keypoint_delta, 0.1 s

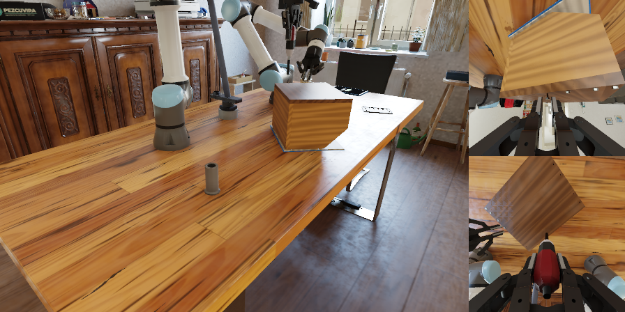R 217 68 1240, 0 100 0, -59 0 -80, 30. L 329 253 1387, -34 62 -71, 90 0 -44, 13. Camera 489, 0 43 90, 100 -1 0

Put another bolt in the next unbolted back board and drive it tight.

R519500520494500492506500508 L514490506502508505502507505
